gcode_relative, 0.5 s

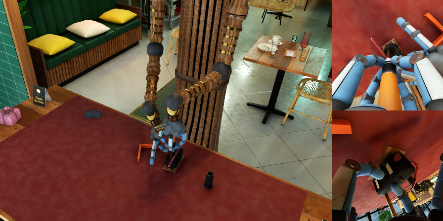R 502 119 61, 10 59 -80, 13 79 59, 30, tips 0 -24 163, 146 0 157, 1 25 163, -146 0 158. L 568 166 184, -1 2 -100, 33 -95 -2, 24, tips 0 25 178, 20 -1 177, -2 -19 177, -22 -3 177. Base. Camera 1623 720 1267, -70 -40 -58, -52 85 4

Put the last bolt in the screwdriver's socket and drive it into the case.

T1 G91 G1 X0.0 Y0.0 Z0.0 A0.0 B0.0 C0.0 S25.7
T1 M100 (middle) -1.0 0.3 -0.1
T2 G91 G1 X0.4 Y0.1 Z2.3 A0.0 B0.0 C0.0 S9.6
